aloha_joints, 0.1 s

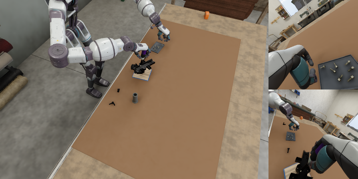R joints 90 58 -84 110 77 -39 7, 683 -139 978, 4 16 -99, 68 72 14, 25, tips 21 37 152, 33 82 154, 9 83 154. L joints 54 54 -53 100 30 -60 54, 721 328 795, 0 0 -100, -99 -12 0, 2, tips 24 -42 133, 27 -75 135, 9 -54 92. Torso joints 510. Base. Camera 1089 -1178 2033, -25 54 -80, 91 42 0
[0.938, 0.934, -0.932, 1.751, 0.515, -1.050, 0.948, 0.02, 0.024, -0.042, 0.133, 0.027, -0.075, 0.135, 0.009, -0.054, 0.092, 1.568, 1.012, -1.458, 1.926, 1.338, -0.684, 0.127, 0.21, 0.021, 0.037, 0.152, 0.033, 0.082, 0.154, 0.009, 0.083, 0.154, 0.510, 0.000, 0.000, 0.000]

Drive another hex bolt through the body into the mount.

[0.937, 0.934, -0.932, 1.751, 0.515, -1.049, 0.949, 0.02, 0.024, -0.041, 0.133, 0.027, -0.074, 0.135, 0.009, -0.055, 0.092, 1.563, 1.011, -1.459, 1.924, 1.334, -0.680, 0.126, 0.08, 0.024, 0.060, 0.144, 0.032, 0.072, 0.151, 0.009, 0.073, 0.150, 0.510, 0.000, 0.000, 0.000]
